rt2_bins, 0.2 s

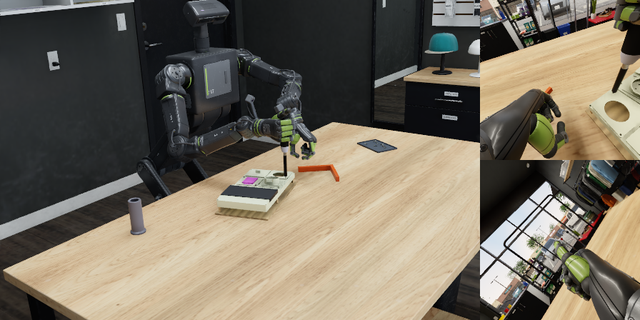R 698 -245 246, 80 59 9, 58 -81 8, 0, tips 65 95 80, 22 34 70, 5 29 64, -11 28 64, -28 40 72. L 613 -139 64, -3 -36 -93, -99 -14 8, 2, tips 18 -35 106, 18 -59 108, 7 -44 74, -10 -40 66, -21 -39 59. Base. Camera 1712 -1724 731, -62 71 -32, 76 64 -6

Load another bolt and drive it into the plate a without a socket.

0 129 129 128 128 128 128 255 128 128 128 128 128 128 128 128 128 128 128 128 128 128 128 128 128 128 128 128 128 250 128 128 128 128 128 128 128 128 128 128 128 128 128 128 128 128 128 128
